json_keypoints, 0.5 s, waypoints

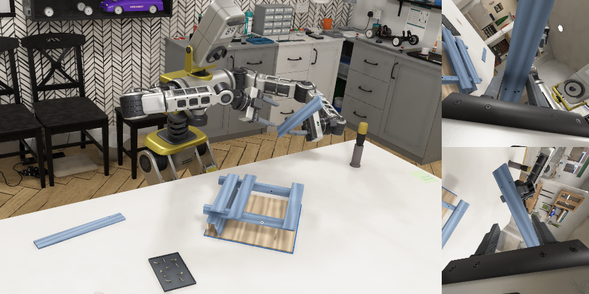R 462 -54 345, 41 82 -40, -30 54 79, 63. L 472 45 281, -43 -90 9, -60 36 72, 43. Base. Camera 1391 -1341 944, -61 67 -42, 72 69 7
{"right": {"points": [413.4, -152.0, 393.0, 474.5, -75.8, 311.8, 449.5, -31.3, 377.5]}, "left": {"points": [522.6, 153.2, 269.7, 452.7, 56.4, 303.6, 490.4, 33.9, 258.0]}, "base": [0.0, 0.0, 0.000]}

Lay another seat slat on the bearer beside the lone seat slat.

{"right": {"points": [413.6, -144.1, 391.7, 474.1, -62.1, 315.9, 447.3, -21.9, 383.5]}, "left": {"points": [505.4, 119.4, 274.5, 448.2, 29.8, 336.2, 466.3, 4.3, 293.0]}}
